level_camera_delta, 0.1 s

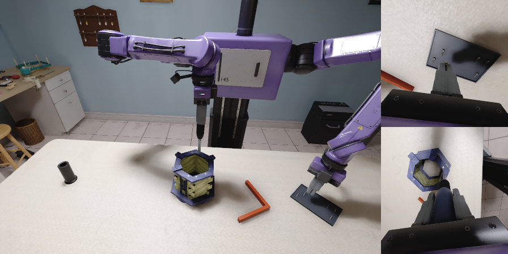R 41 321 540, 1 100 0, 8 0 100, 34. L 455 564 429, -18 98 -6, 73 9 -68, 2. Base. Camera 620, 1 56 83, 100 -1 0

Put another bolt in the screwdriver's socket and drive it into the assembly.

R501502501500500499490 L447465506516473517501 B500500500
